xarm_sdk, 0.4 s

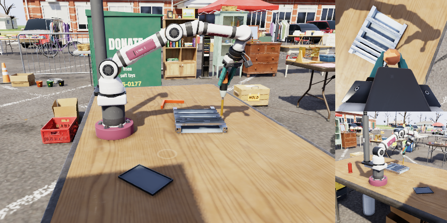R 512 3 209, -12 41 -91, 97 26 0, 34. Camera 49 -1078 455, 17 93 -32, 98 -18 0
arm.set_servo_cartesian([511.5, 2.6, 208.5, -179.7, -25.2, 105.1])
arm.set_gripper_position(357)

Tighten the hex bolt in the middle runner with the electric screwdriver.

arm.set_servo_cartesian([511.2, 1.4, 204.0, -179.7, -25.2, 105.1])
arm.set_gripper_position(5)
